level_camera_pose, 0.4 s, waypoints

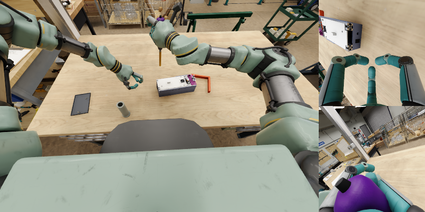R -43 226 530, -57 1 82, 39 89 25, 10, tips 0 -1 138, -14 -8 56, 18 -12 84. L -123 495 437, 55 83 10, -50 42 -76, 17, tips 0 17 133, 14 -8 133, -14 -8 132. Base. Camera 570, 0 87 49, 100 0 0
R489557382443501582539589525010t500500500i500500500m500500500 L469624359555583510450542424017t500500500i500500500m500500500 B500500500

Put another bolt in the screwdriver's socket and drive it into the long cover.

R460548386445502583539589524000t500501499i525521463m459514437 L436628353540592507417539459017t500499500i499500500
